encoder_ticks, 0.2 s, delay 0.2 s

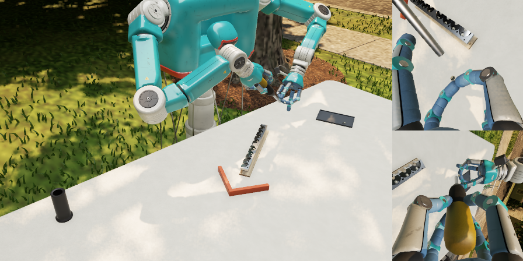R joints 40 35 -45 127 69 -65 28, 325 1 236, 2 77 -64, 63 49 61, 26, tips 0 -19 123, 21 0 122, 0 21 123, -19 0 123. L joints 37 68 -70 128 -117 33 -99, 326 161 107, 17 -64 -75, -97 -26 0, 0, tips 0 5 111, 77 0 121, 0 -6 111, -82 0 119. Torso joints 493. Base. Camera 1002 -911 734, -64 56 -53, 66 75 0
2499,2449,1533,3495,2832,1306,2364,26,0,-19,123,21,0,122,0,21,123,-19,0,123,2475,2826,1249,3502,716,2419,922,0,0,5,111,77,0,121,0,-6,111,-82,0,119,493,0,0,2048

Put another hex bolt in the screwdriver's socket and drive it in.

2499,2428,1519,3498,2790,1307,2390,11,-1,5,109,-11,-5,101,-1,-14,100,14,-5,101,2475,2824,1250,3502,714,2421,925,0,0,1,109,77,0,121,0,1,107,-85,0,117,493,0,0,2048
